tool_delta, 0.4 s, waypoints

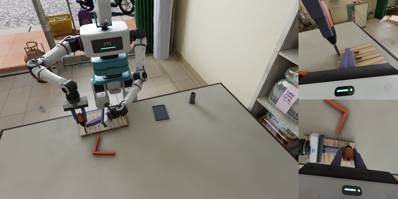R -425 861 788, 0 100 0, -96 0 -29, 37. L -422 955 834, -91 39 -14, -15 1 99, 0. Base. Camera 1761, -1 66 75, 100 2 0

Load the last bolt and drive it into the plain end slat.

R500500504500500500490 L496499505500500500500
